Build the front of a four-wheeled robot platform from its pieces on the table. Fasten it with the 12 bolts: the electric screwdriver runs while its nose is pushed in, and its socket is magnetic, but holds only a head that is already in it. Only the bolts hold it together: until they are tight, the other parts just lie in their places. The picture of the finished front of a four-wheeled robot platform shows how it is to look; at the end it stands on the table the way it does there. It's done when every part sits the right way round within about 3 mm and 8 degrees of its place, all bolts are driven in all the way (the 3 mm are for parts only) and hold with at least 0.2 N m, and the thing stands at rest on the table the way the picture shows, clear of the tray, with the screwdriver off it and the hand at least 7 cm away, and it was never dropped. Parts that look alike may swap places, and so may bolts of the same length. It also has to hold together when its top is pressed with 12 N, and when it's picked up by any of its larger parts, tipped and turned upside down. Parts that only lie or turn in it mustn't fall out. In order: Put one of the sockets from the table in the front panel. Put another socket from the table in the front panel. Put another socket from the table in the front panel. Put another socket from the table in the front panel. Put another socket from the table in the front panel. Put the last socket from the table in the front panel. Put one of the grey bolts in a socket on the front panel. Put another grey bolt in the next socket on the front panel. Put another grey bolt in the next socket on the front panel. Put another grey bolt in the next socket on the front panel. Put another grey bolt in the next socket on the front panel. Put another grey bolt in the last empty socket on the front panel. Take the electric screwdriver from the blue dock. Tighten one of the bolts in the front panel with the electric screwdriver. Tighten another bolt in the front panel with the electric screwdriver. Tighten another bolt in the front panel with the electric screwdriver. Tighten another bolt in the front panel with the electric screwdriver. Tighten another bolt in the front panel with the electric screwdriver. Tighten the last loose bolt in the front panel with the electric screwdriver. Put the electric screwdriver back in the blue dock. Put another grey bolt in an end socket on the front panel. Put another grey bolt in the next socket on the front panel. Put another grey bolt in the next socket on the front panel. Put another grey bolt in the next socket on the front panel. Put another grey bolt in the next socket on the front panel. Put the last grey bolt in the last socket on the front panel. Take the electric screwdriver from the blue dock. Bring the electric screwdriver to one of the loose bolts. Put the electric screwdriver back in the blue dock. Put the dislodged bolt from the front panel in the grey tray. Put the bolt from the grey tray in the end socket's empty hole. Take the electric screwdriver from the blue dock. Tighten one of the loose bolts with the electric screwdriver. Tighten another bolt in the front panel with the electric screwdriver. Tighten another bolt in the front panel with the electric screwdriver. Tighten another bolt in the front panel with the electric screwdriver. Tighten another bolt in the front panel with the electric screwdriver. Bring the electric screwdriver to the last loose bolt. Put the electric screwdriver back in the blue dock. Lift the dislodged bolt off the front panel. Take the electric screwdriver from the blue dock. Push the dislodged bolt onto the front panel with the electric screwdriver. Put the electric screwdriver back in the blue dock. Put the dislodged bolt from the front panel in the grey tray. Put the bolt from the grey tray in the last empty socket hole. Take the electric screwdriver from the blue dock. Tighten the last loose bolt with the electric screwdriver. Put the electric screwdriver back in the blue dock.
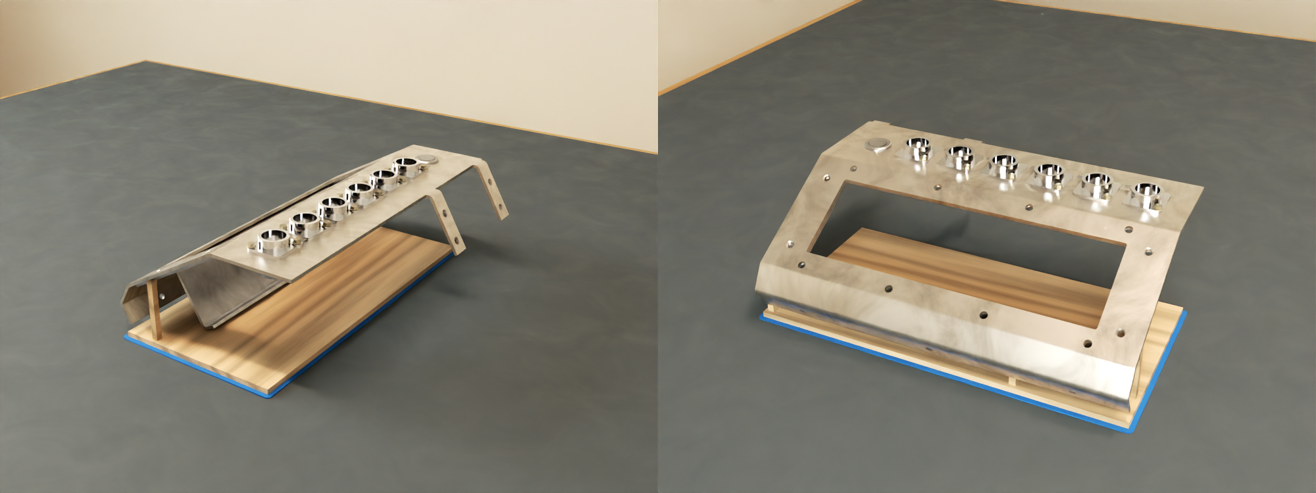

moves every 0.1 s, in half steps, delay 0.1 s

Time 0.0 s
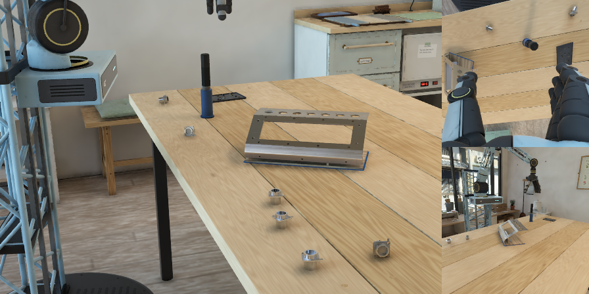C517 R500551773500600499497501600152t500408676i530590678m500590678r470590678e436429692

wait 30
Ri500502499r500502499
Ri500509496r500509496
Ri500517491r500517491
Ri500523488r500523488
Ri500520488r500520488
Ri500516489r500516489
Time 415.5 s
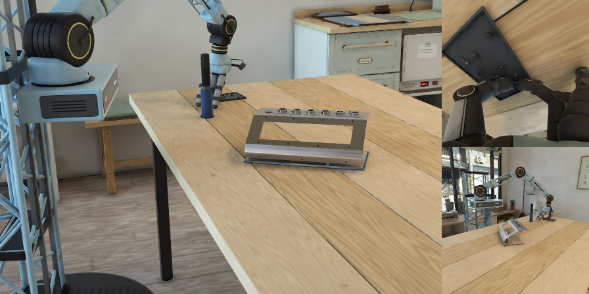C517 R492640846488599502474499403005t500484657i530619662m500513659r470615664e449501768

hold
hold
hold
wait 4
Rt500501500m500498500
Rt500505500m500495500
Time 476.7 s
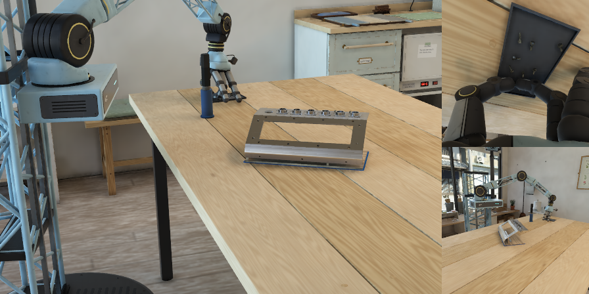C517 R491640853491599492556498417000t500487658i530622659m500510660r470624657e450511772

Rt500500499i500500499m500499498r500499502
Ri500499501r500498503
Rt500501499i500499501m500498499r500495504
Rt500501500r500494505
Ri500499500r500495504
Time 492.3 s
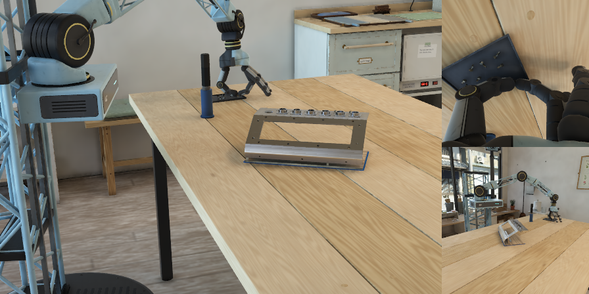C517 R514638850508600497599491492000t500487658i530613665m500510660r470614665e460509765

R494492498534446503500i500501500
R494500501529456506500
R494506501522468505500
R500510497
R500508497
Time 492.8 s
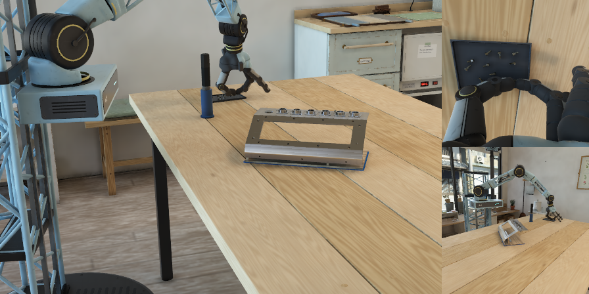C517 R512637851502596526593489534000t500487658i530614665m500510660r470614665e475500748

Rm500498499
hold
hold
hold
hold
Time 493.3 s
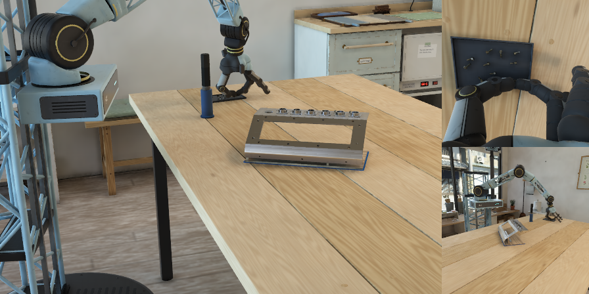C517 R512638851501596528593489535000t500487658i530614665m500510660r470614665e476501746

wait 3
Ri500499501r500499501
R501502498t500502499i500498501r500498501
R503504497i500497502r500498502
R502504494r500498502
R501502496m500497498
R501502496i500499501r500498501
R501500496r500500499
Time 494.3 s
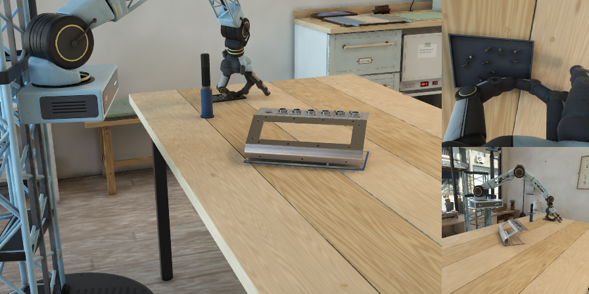C517 R513639850501596528593489535000t500487658i530611667m500510660r470612667e477501746

R501500496r500500499
R501498498r500499500
R501498498r500499501
R503498497
hold
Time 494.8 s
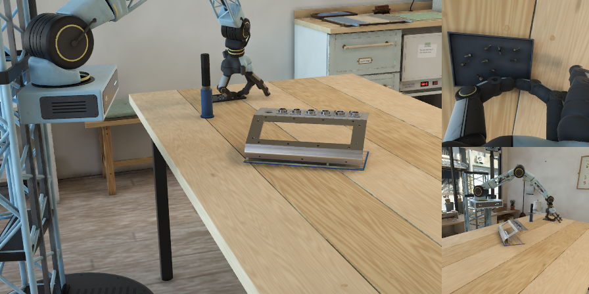C517 R513639849500596528593489535000t500487658i530611668m500510660r470610667e477501746

R503498497
hold
R503496497
hold
R503498497
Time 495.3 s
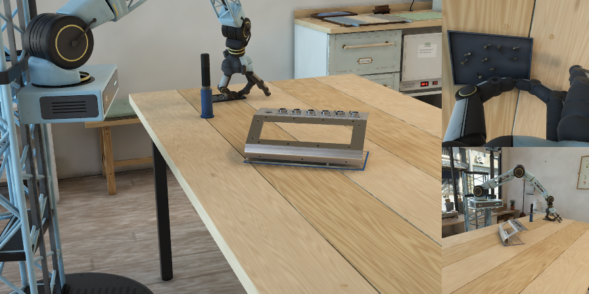C517 R514638849500596528593489535000t500487658i530611668m500510660r470610668e477501745

R503498497
R501496498
hold
R500496500
R500496497t500501500
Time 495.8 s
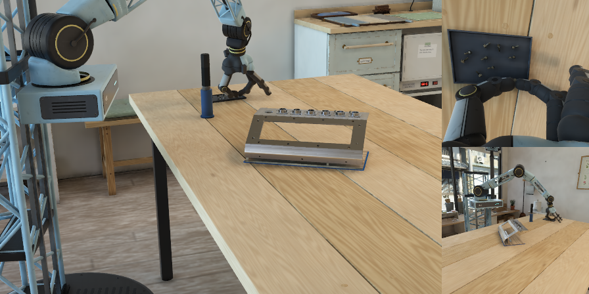C517 R514638848501596528593489535000t500487657i530611668m500509659r470610668e478500745

R498490499
R499486502
R496484507t500501499m500498499
R491488514
R487492518
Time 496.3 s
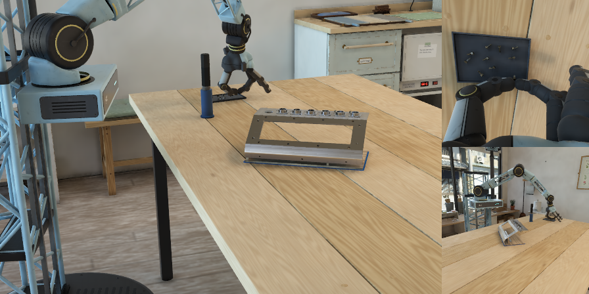C517 R514635849501596528593489535000t500487658i530611668m500509659r470610668e477499744

R490496515
R495498509
hold
hold
R500500500
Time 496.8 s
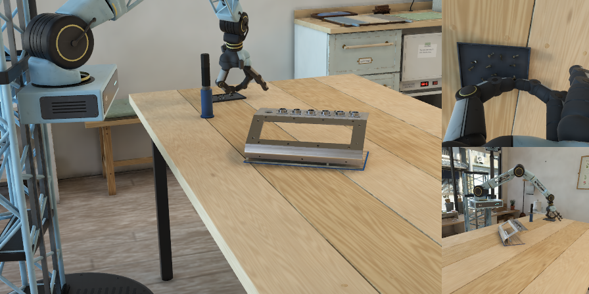C517 R512634852501596528593489535000t500487657i530611668m500509659r470610668e475499746

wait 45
R498498499
R495496496494500501500
R492494494487500500500
R486498491476500501500
R481504489466502500500
R485510490466502500500
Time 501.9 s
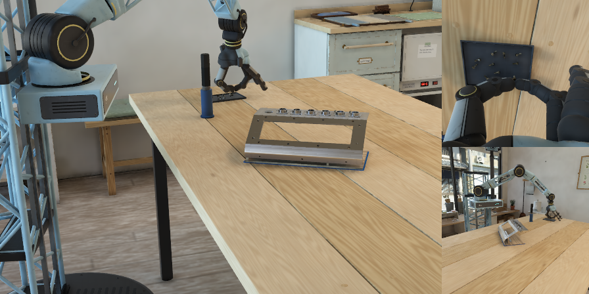C517 R510633850500598519593493536000t500487657i530611668m500509659r470610668e472499750

R491512495474500499500
R497512497484500500500
R498508499
R498504499
hold
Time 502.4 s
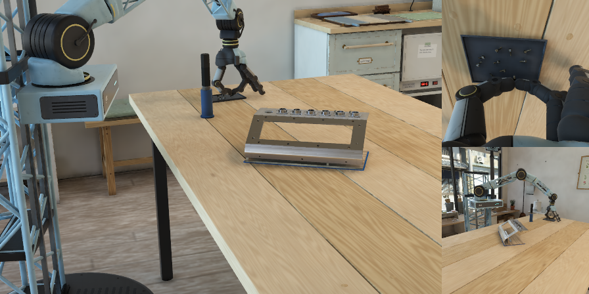C517 R508636848500600500594500535000t500487657i530611668m500509659r470610668e467506759

hold
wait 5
R500500500
R500502503
R499502504
R499502504
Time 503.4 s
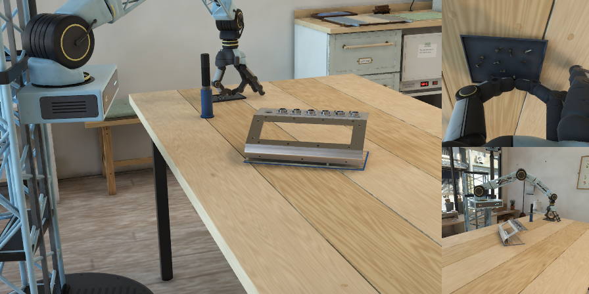C517 R508637849500600500593500536000t500487657i530611668m500509659r470610668e467507759

R497502503
R497504503
R499504504
R499502504
R497502503t500501500i500504497m500499500r500505497
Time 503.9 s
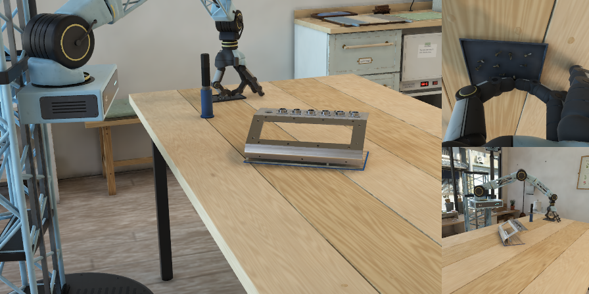C517 R508638850500600500593500536000t500487657i530611668m500509659r470610668e467508760

R497500503t500500501i500509493m500501500r500510493
Rt500497501i500511492m500504501r500511492
Rt500495501i500509493m500506501r500509493
Rt500496500i500506495
Rr500503497
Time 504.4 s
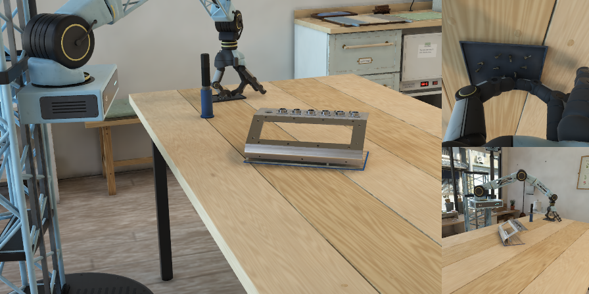C517 R508638851500600500593500536003t500486658i530621660m500512660r470621660e466509761

Ri500502498
Rr500502498
Rr500504496
R501492498
R500486497
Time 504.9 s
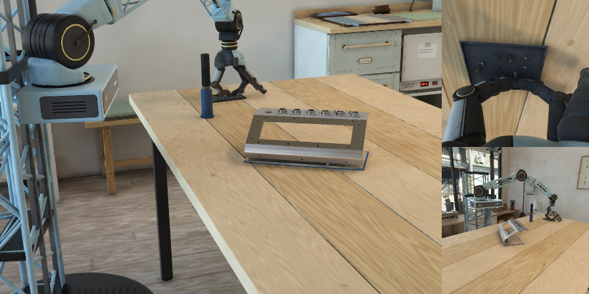C517 R508638851500600500593500536008t500483658i530624657m500515660r470622660e466509761

R501478493
R503478487
R508486481
R509494476
R509496474
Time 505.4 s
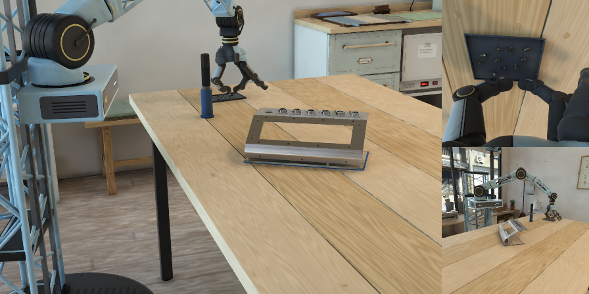C517 R509634847500600500593500536008t500483658i530624657m500515660r470622660e466505758

R509496471
R510496472
R509498474
R505498481
R505498488
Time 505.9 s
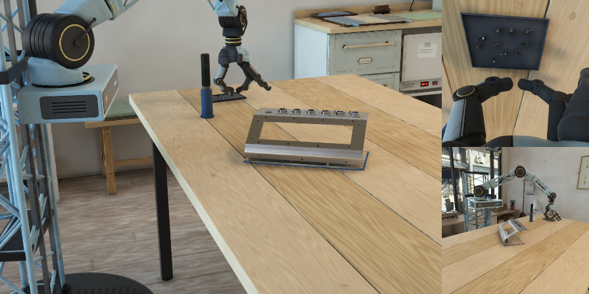C517 R511633840500600500593500536008t500483658i530624657m500515660r470622660e468500754

R504500495
hold
hold
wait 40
R498498499
R493492505500490500500
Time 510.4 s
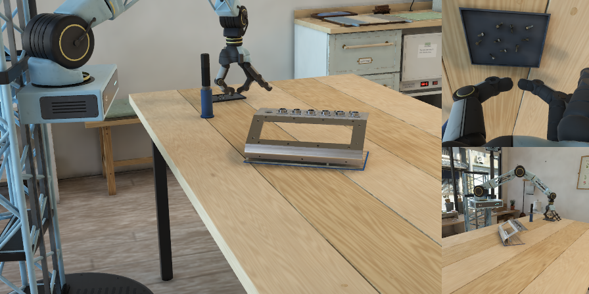C517 R512633839500600500593500536008t500483658i530624657m500515660r470622660e469500753

R486484514500476500500
R480486520498450499500
R479492522497426497500e510510501
R482498521497416497500
R485498518498414496500
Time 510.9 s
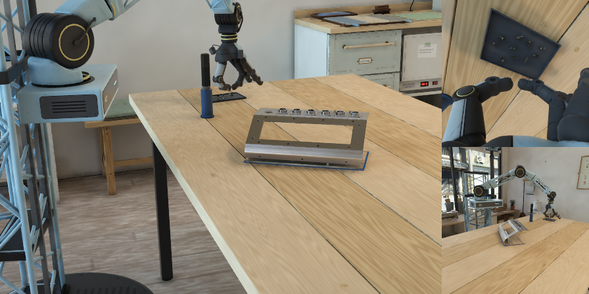C517 R508630844502600499570500572008t500483658i530624657m500515660r470622660e469500753

R483500517498414496500
R483502517499414494500
R486502517499414494500
R484500516501416496500
R484500516501416496500
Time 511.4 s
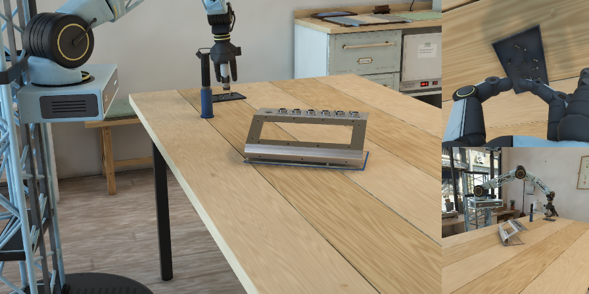C517 R504631849507600501495499600008t500483658i530624657m500515660r470622660e472502752

R486502517501414496500e525514482
R486504517503414497500
R485506518504416498500
R481506523504418498500
R478510526504426498500
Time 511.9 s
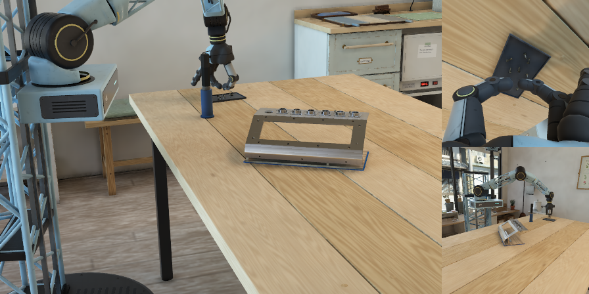C517 R499632854506600508424499565008t500483658i530624657m500515660r470622660e478506748

R481516523504454498500
R485520518
R489512509500498500500
R496506502
hold
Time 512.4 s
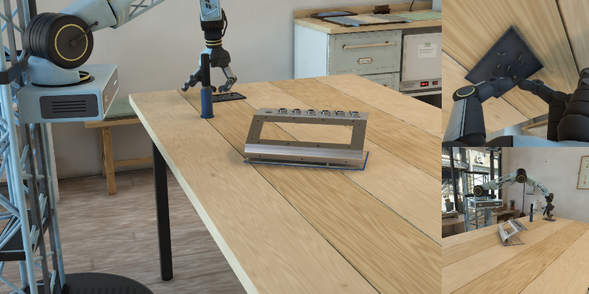C517 R495635859504599511409499541008t500483658i530624657m500515660r470622660e480512750

hold
hold
hold
R500498500
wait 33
R500504500t500501500m500498499r500502498
R498514499i500496504m500497499r500500499
R498518499i500493506r500499501
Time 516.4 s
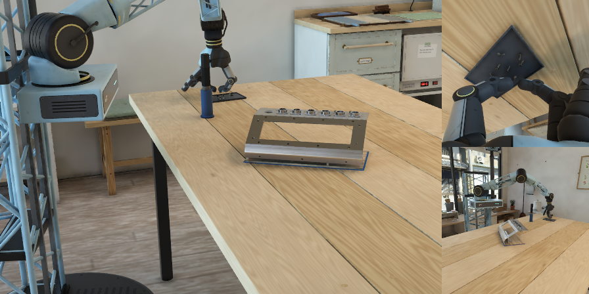C517 R495636859504599511409499542008t500483658i530624657m500514660r470622660e480512750

R500514497i500501499m500500501r500505496
R501508498i500503497r500505496
R501506498m500501500r500505496
R500506500r500503497
R498504499
